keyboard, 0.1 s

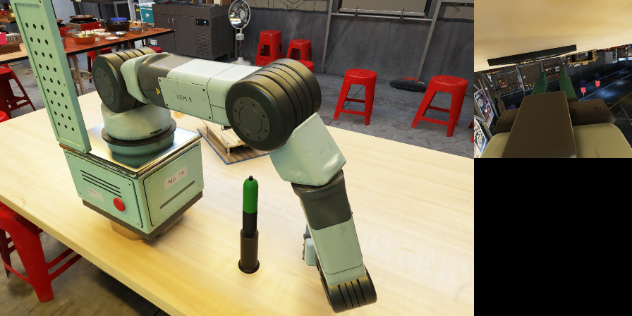R 186 530 551, 4 35 94, -100 0 4, 27. Camera 579, 0 51 86, 100 1 0

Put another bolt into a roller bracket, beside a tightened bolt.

> f3
